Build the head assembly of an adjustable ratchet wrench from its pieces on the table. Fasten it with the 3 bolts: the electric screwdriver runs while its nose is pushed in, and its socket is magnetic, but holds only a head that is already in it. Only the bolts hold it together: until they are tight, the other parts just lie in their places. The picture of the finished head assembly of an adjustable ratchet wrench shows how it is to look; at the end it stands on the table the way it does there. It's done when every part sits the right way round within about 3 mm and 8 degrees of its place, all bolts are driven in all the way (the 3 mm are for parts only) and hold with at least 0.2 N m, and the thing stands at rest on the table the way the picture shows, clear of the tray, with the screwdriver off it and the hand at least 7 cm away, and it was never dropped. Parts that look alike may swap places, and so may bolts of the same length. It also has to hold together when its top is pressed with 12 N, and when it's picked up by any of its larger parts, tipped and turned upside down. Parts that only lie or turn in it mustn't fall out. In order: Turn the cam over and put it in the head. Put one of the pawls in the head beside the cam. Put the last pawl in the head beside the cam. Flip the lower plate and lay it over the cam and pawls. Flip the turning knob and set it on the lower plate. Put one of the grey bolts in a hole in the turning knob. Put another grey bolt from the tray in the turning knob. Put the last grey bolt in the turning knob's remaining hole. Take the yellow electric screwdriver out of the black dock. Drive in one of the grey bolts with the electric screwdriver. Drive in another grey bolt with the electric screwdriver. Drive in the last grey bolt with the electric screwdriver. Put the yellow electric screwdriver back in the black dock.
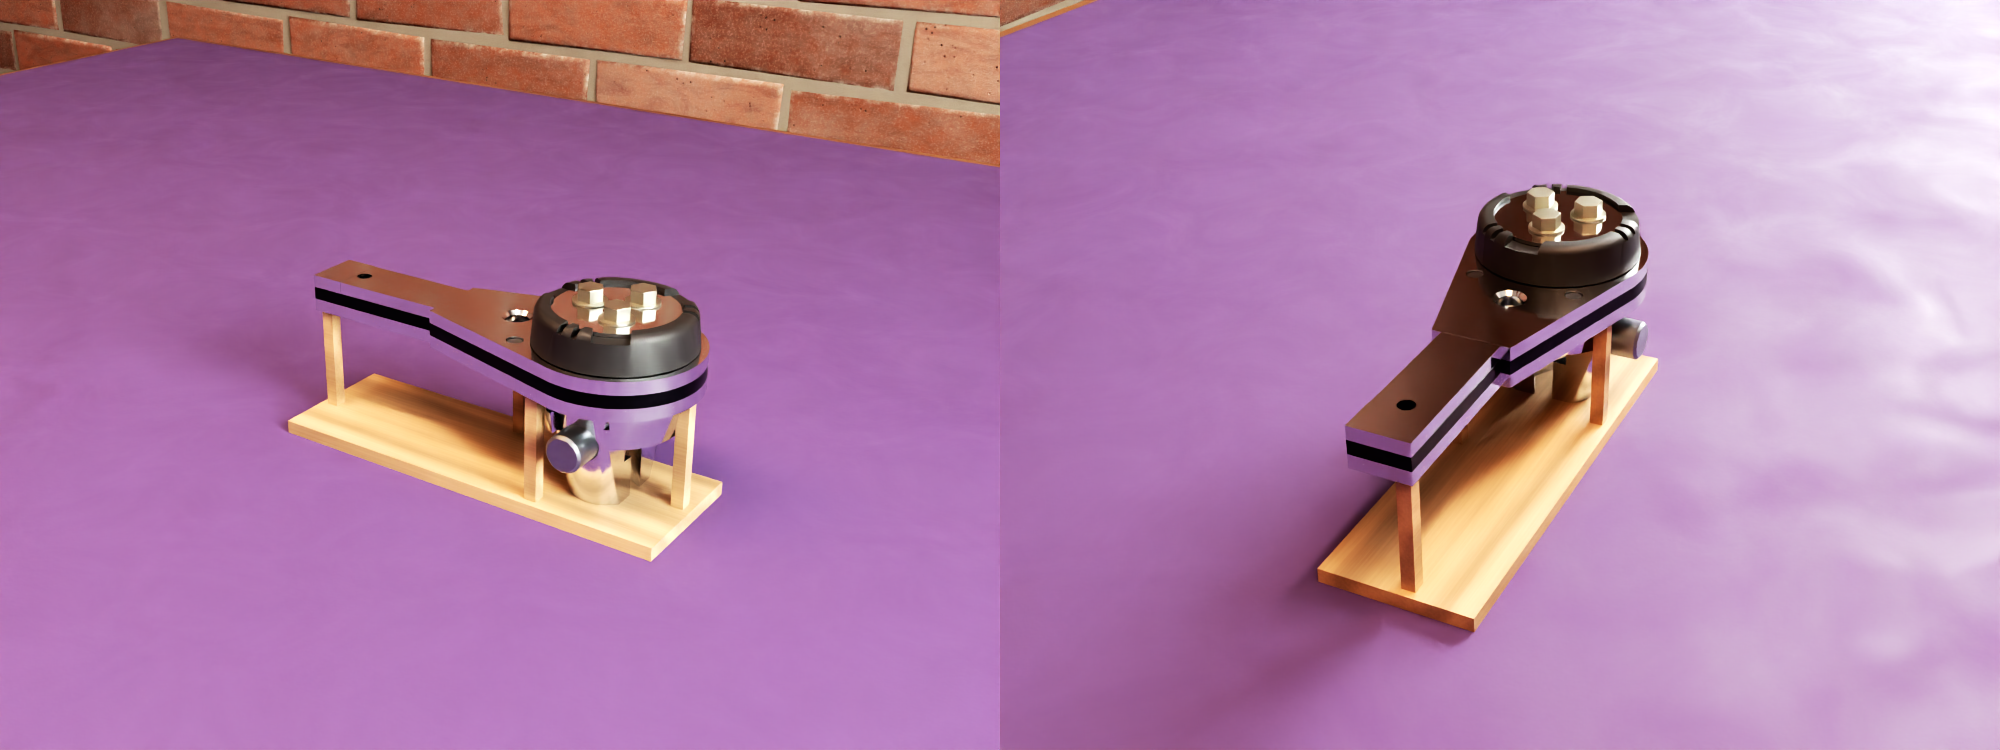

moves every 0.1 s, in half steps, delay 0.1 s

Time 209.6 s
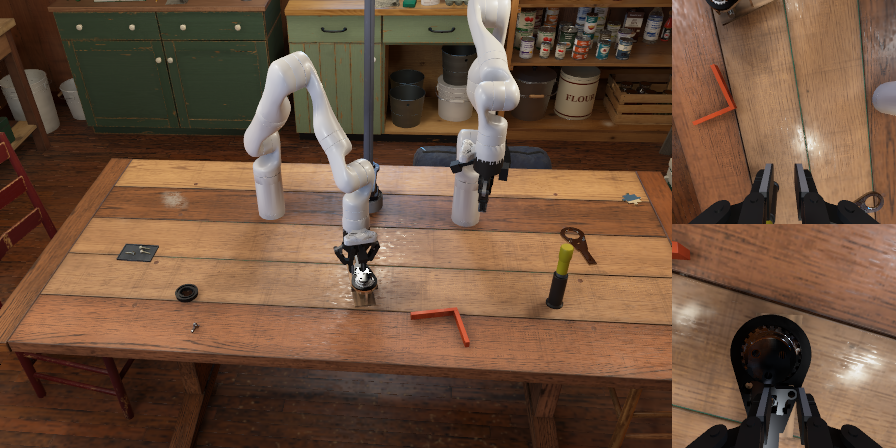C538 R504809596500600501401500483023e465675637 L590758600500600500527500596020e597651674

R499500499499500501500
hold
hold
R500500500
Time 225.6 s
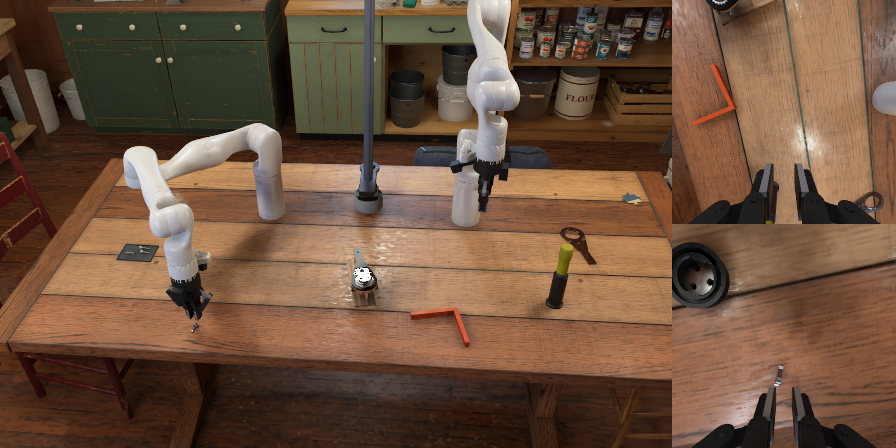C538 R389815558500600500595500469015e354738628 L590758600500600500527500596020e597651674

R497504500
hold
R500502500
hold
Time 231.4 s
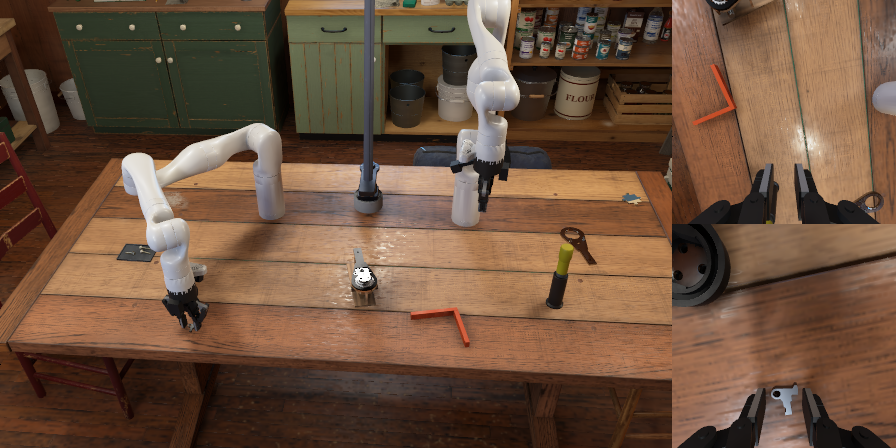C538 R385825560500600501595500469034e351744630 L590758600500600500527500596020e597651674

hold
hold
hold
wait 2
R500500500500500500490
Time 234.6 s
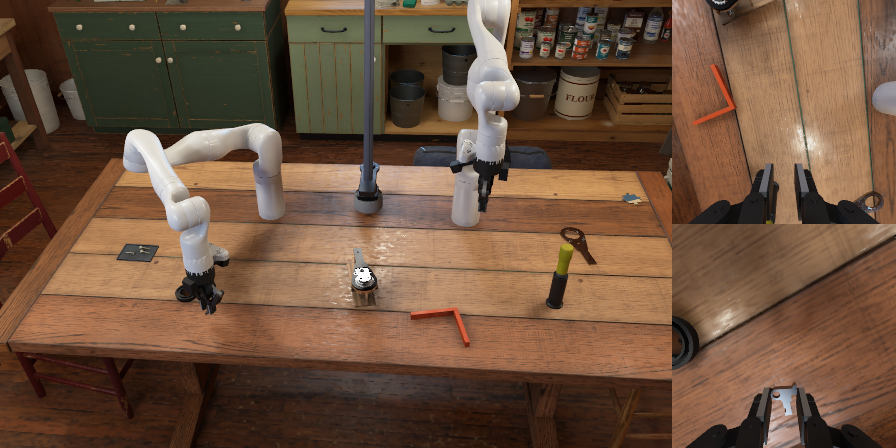C538 R402811565499600500577501436023e361718629 L590758600500600500527500596020e597651674

R570468517499544499500e558412498
R572470517500546500500e568410499
R577472518501548499500e581410500
R578472520500550497500e588412504
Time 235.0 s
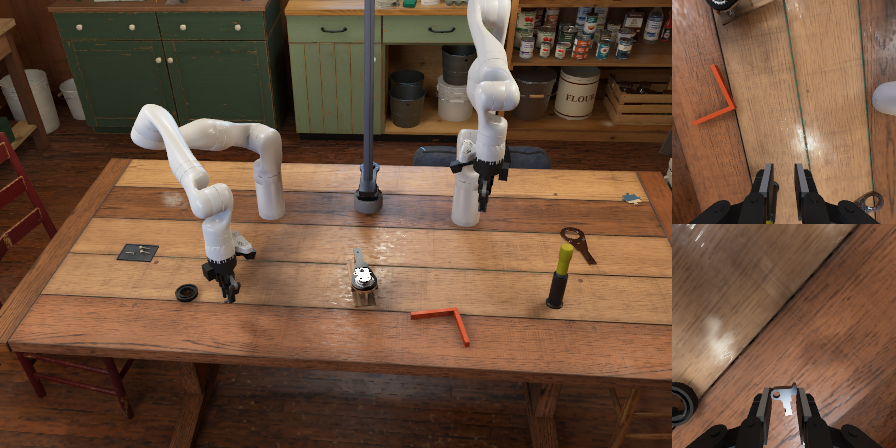C538 R420804570499600500548501412023e376699628 L590758600500600500527500596020e597651674

R581472523499552499500e595412508
R582474524500552500500e605418512
R588476527500554500500e613424515
R591476524500558500500e619432518
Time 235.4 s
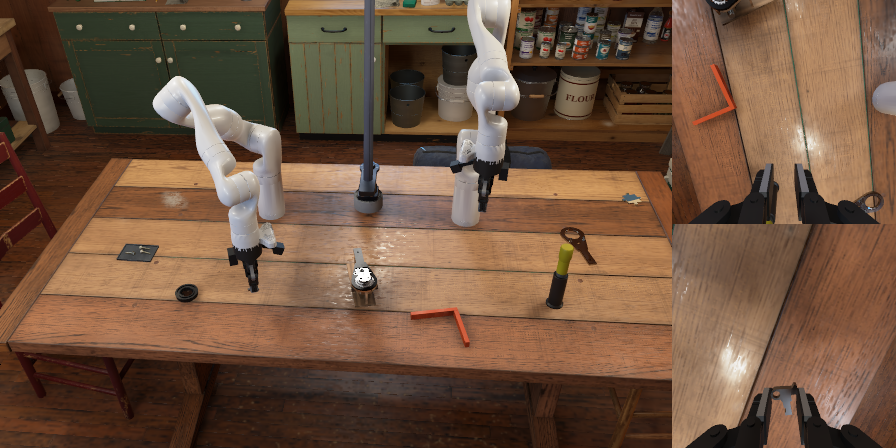C538 R435800575499600500515501401023e398681630 L590758600500600500527500596020e597651674

R594482524500560500500e619444518
R592486522499560499500e615456519
R591492524499558499500e612464522
R591496527500558500500e612472525
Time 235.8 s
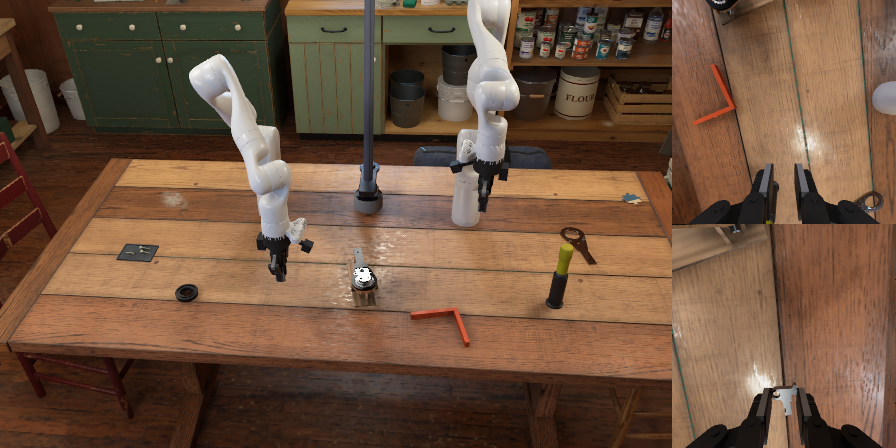C538 R455796580500600500470500405023e423671635 L590758600500600500527500596020e597651674

R592500528500558500500e612480525
R591506527499558501500e611488526
R590510525499558501500e609496525
R592512525500558500500e608502526
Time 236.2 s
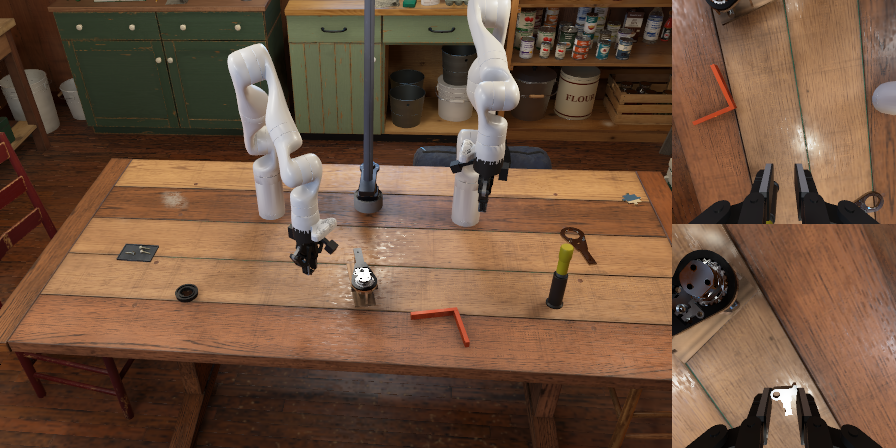C538 R475797586499600501432500427023e447669640 L590758600500600500527500596020e597651674

R594512527500556500500e608506532
R595516528499558501500e611512535
R594520529499558501500e611518540
R587522528500554500500e604524539
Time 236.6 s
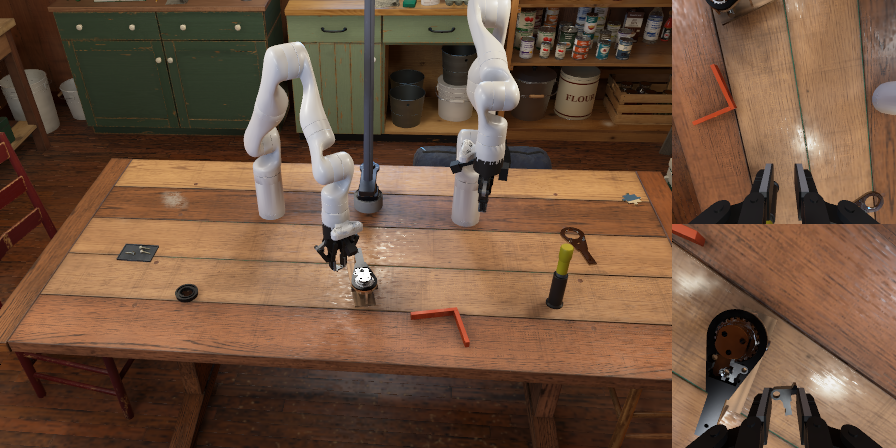C538 R496800592500600500407500463023e470671647 L590758600500600500527500596020e597651674

R574524524500546500500e587526534
R557522516499534499500
R538520512500522500500
R517514505500510500500
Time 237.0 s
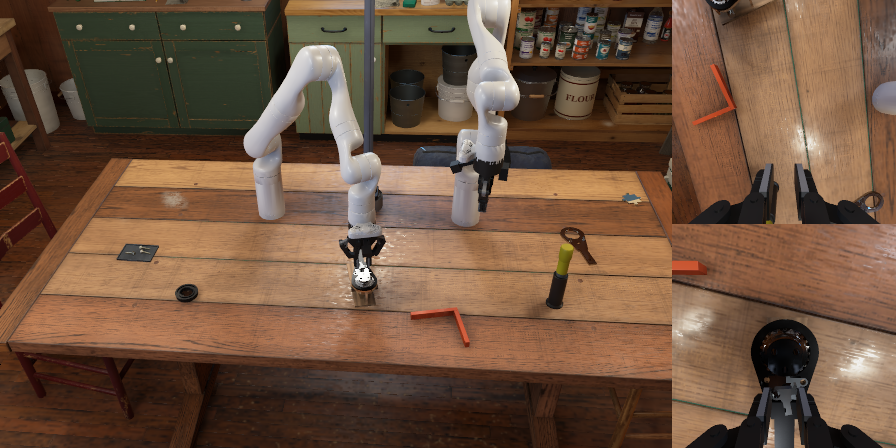C538 R510805596500600500400500493023e484676652 L590758600500600500527500596020e597651674

R507508504
R500504500
R499504501500502500500
hold
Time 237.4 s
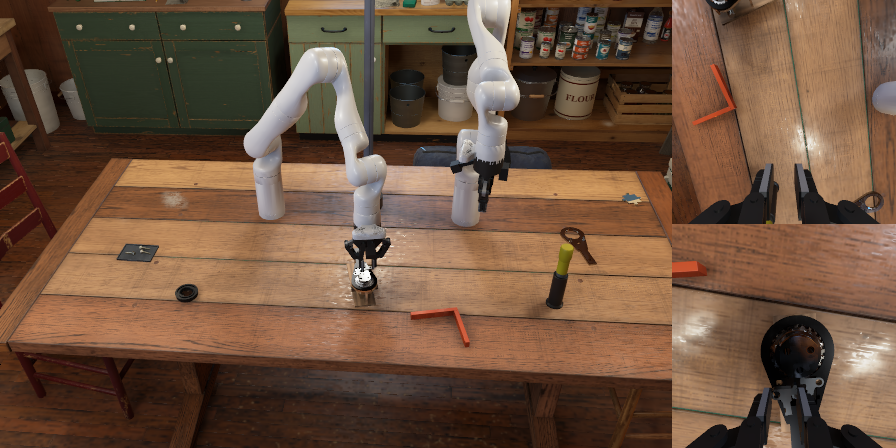C538 R512807597500600500400500496023e485677652 L590758600500600500527500596020e597651674

R500500500500500500500
hold
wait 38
R500502500
R500506500500502503500
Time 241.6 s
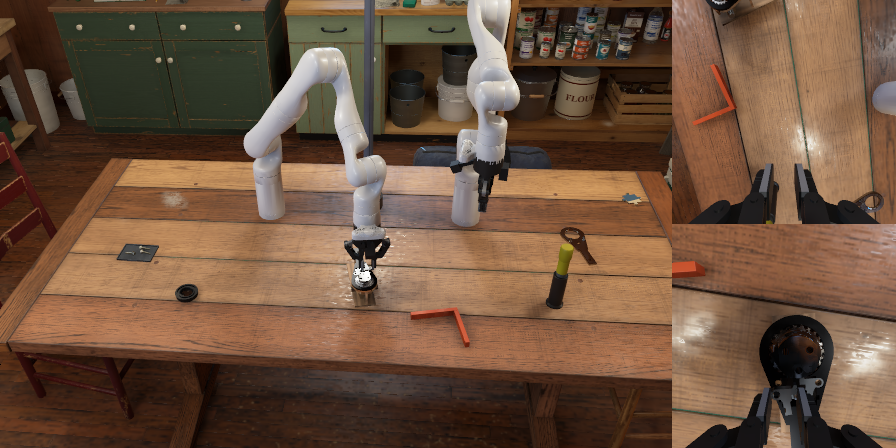C538 R512807597500600500400500496023e485677652 L590758600500600500527500596020e597651674

R499508501
R500508500500502506500
R499506499
R500506500499500504500
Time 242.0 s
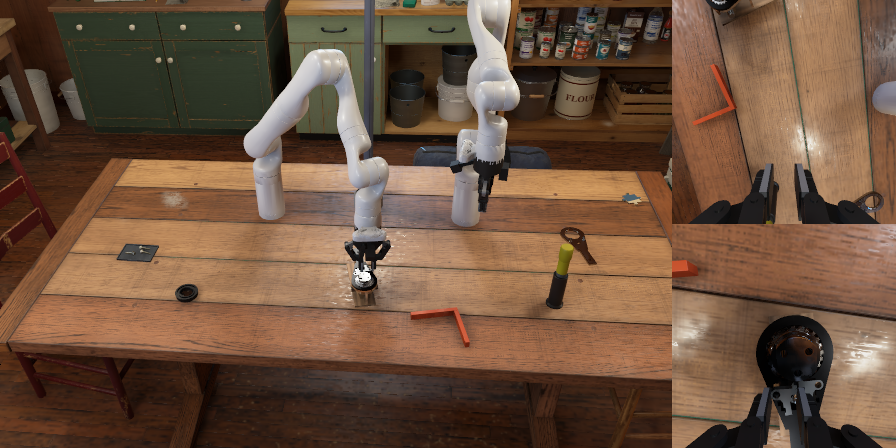C538 R512808597496600500400496498023e487678651 L590758600500600500527500596020e597651674

R499504499
hold
R500502500
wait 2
R499500501
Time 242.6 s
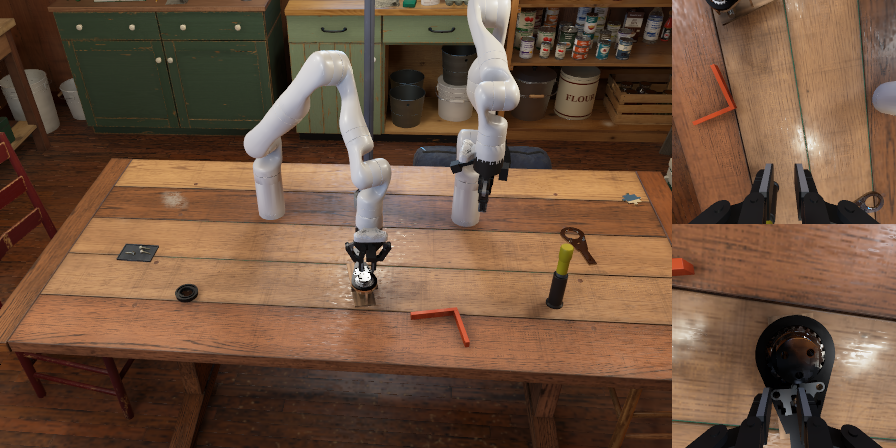C538 R512809597496600500400496498023e488679652 L590758600500600500527500596020e597651674

hold
R499500499
hold
hold
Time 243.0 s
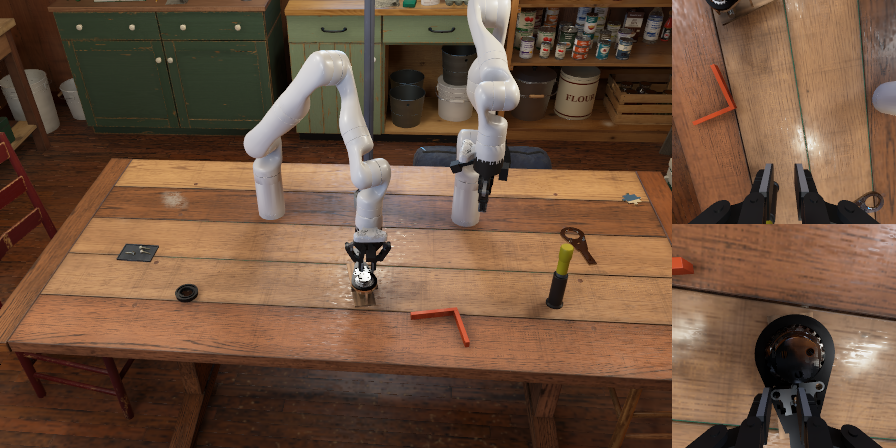C538 R512809597496600500400496497023e488679652 L590758600500600500527500596020e597651674

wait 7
R500500500
hold
R501498501
R501500501
R500500500
hold
R499502499
R501502499
hold
hold
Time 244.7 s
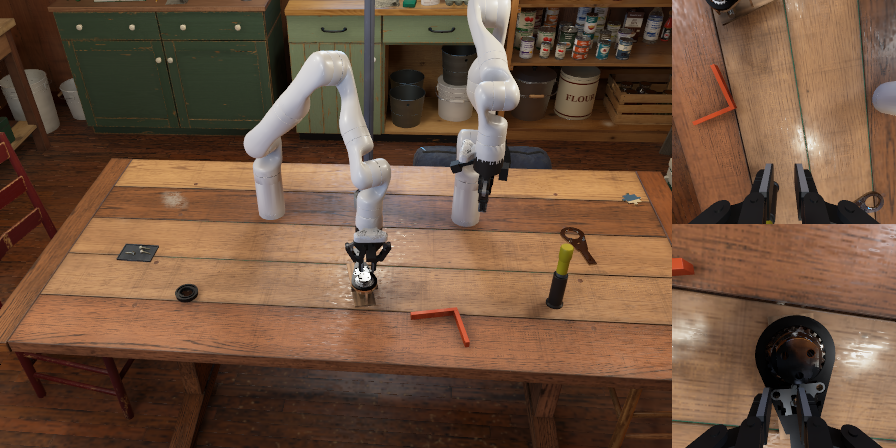C538 R512809597496600500400496498023e488679652 L590758600500600500527500596020e597651674

hold
hold
R500502500
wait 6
R500502500500498500500
R500502500500496500500
R500502500500494500500
R500502500500494500500
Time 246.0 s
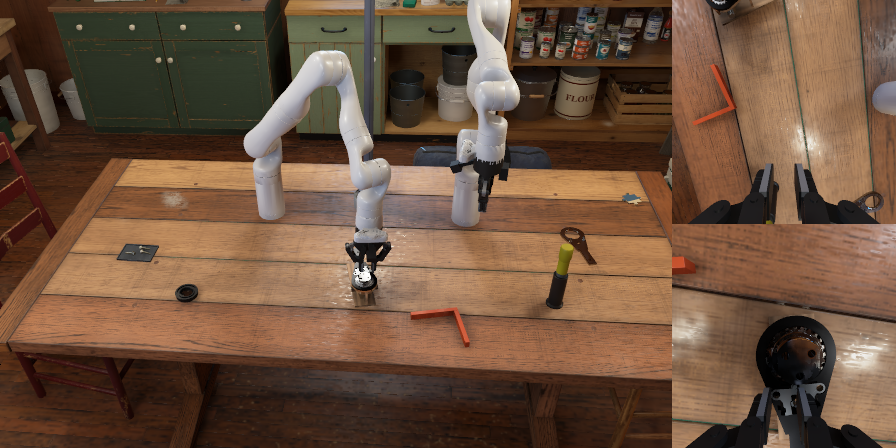C538 R512809597496600499400496495023e488679651 L590758600500600500527500596020e597651674

hold
R500500500500498500514
R500500500500500500506
hold
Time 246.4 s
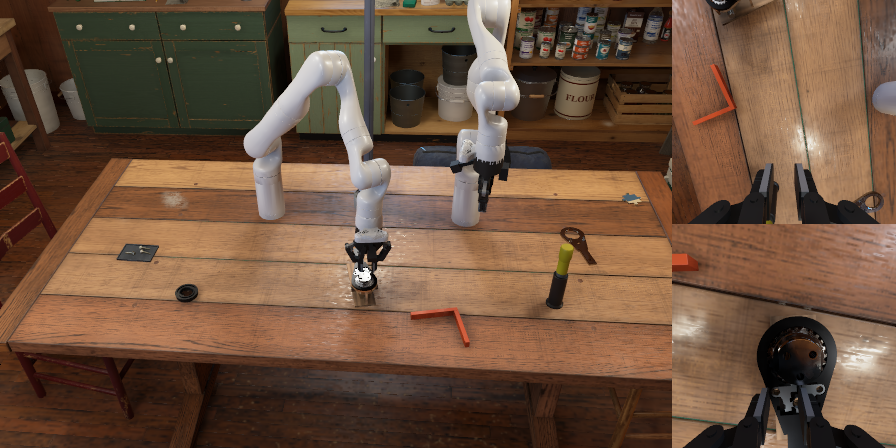C538 R512809597496600499400496493036e488679651 L590758600500600500527500596020e597651674

hold
hold
hold
hold
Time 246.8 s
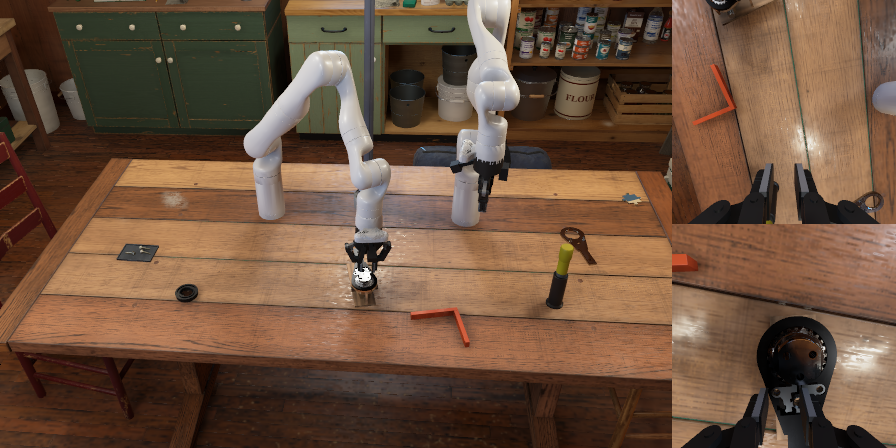C538 R512809597496600499400496494029e488679651 L590758600500600500527500596020e597651674

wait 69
L500500500501500499504
R500496500 L507504501501496499500
R500490500 L517508500500492500500
R496480501 L538518501500482500500
R487474504 L555528500500472500503
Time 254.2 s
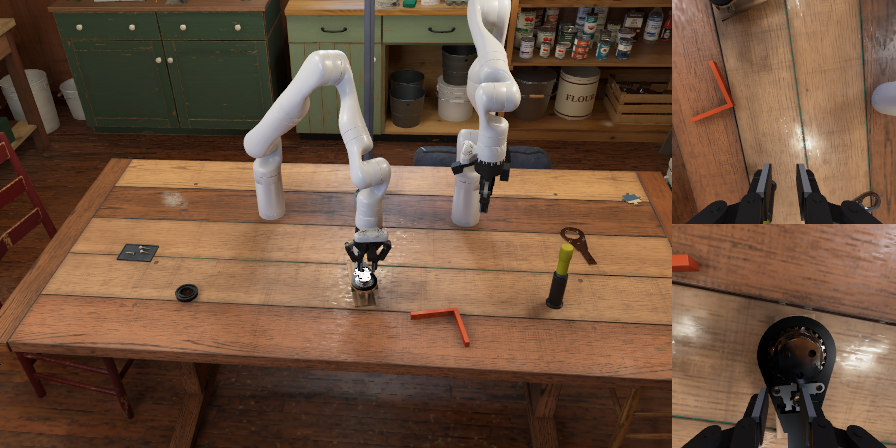C538 R512808597496600499400496494029e487678652 L593760600500600500523500597024e597652673

R472466509 L572538503500462500500
R454460514 L584542506499456501505
R435454518 L586546508500452500500
R421454521501500499500 L589546511499452499504
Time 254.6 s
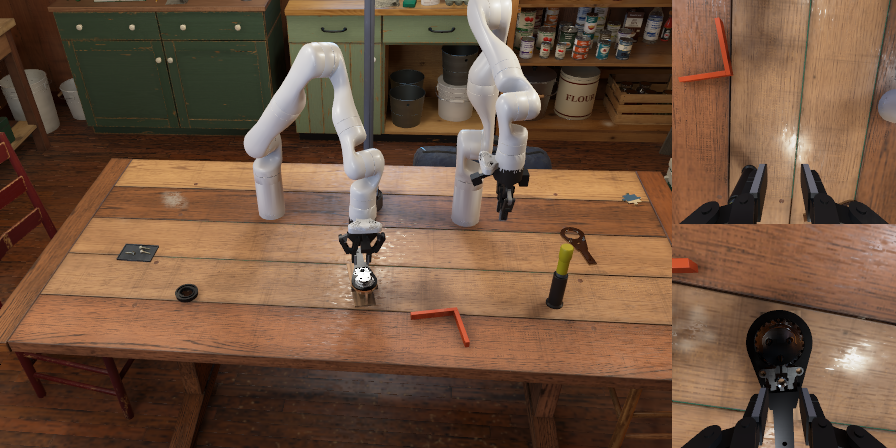C538 R502799600496600499400496493029e479670657 L611769601500600501489499599031e597652668

R417456520e443460531 L588546513499452499500
R420460520 L587546514499450499505
R420462523 L582548518500450500500
R414458523 L584548525499452499504
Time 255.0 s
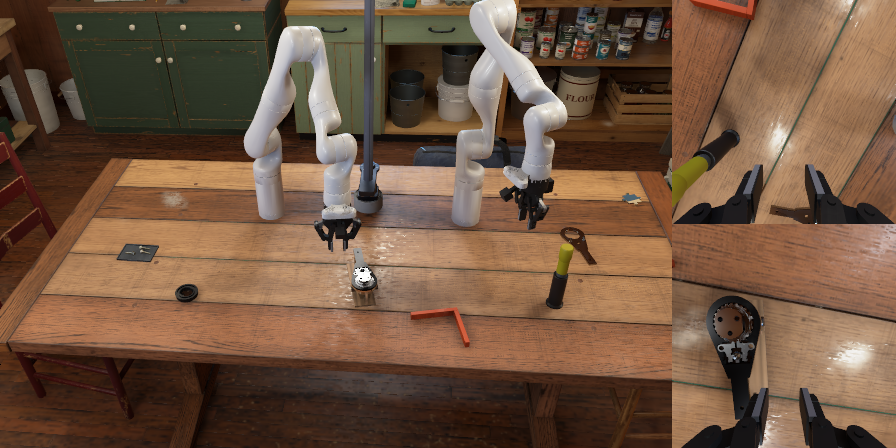C538 R487791603497600500400497493029e466662664 L627778604500600500458500591040e599653659

R413456524501500499500 L581548531499452499500
R410454521 L578546534499452499504e517512450
R410454521 L571546535500452500500
R411454523 L566542538499456499505
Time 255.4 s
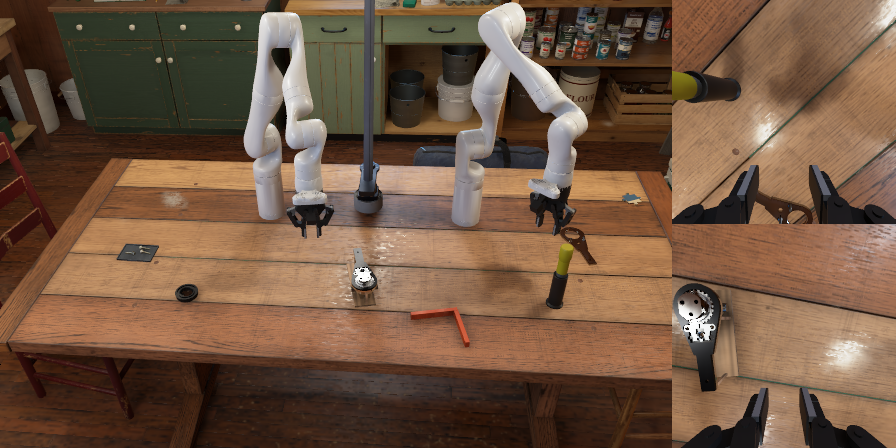C538 R468781608498600500400498493029e452656672 L644789611499600500429499570047e604656649

R416458521 L569542544500456497500
R420460520501500499500 L570544548500454500504
R420462520 L570546554500452500500
R411460523 L566548558499452499505
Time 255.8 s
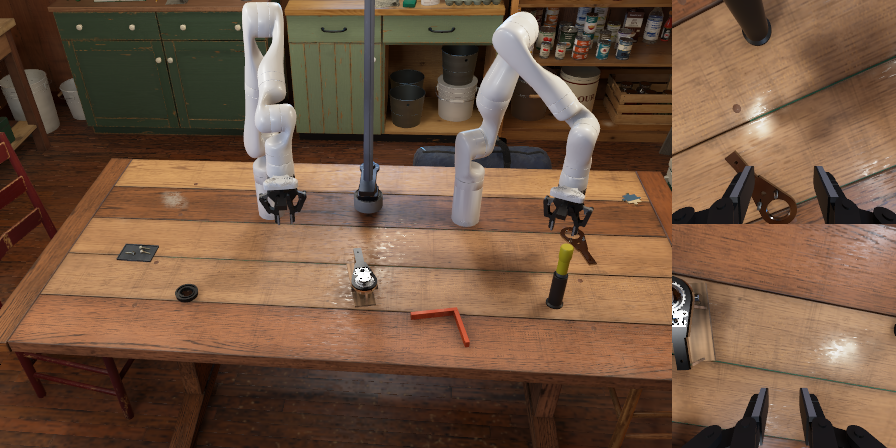C538 R450772613499600500400499493029e441653681 L659798621499600500409499542055e614660640

R410458524 L562548563499450499500
R413458524 L559546565499452499503
R425462520 L553544563500456500500
R438470515 L546544556500462500500
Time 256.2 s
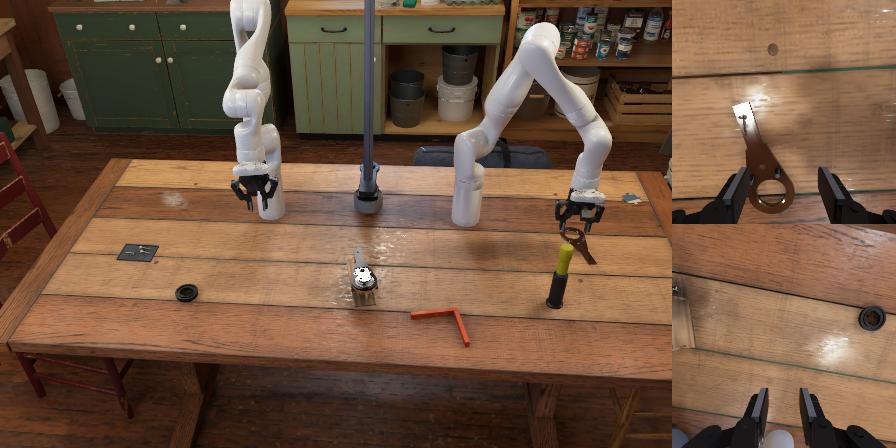C538 R431763618499600500400499493029e434652690 L672808634500600500400500507062e629666635

R456478511 L538540542500472497500
R475486506501500499500 L526534528500482497500
R486494500 L513522512500492500500
R492496500 L504514504
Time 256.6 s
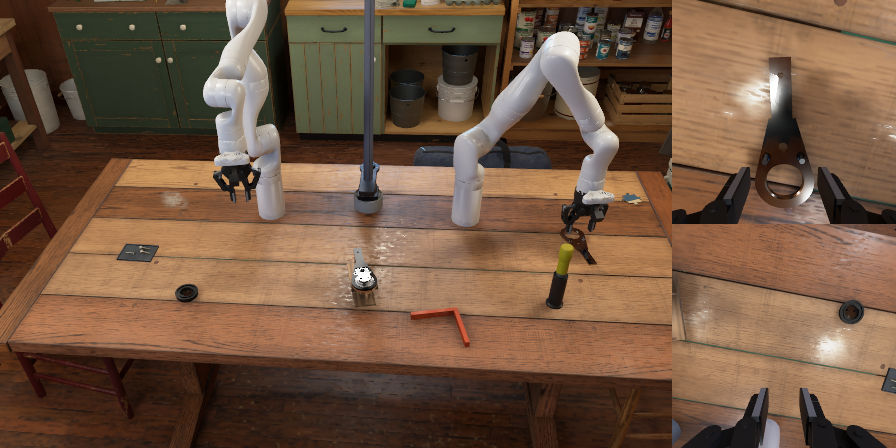C538 R423759620500600500400500493029e432651692 L679817642500600500401500488062e639670634

L500506500
L500504500
hold
L500500500
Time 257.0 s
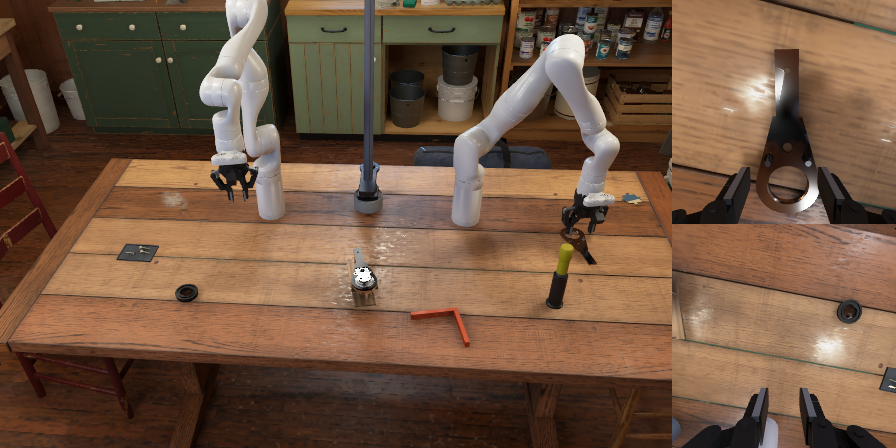C538 R422759620500600500400500493029e432651692 L679818642500600500401500488062e640671634

hold
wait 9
L500500500500498500500
hold
hold
